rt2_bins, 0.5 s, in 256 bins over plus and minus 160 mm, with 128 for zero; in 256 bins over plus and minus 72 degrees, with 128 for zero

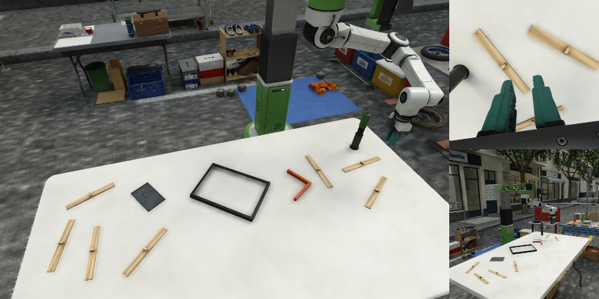R 665 245 220, -1 0 -100, 96 -28 -1, 24. Base. Camera 1386 -648 1032, -72 15 -68, 23 97 -3

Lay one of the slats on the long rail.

0 179 102 61 127 128 83 190 128 128 128
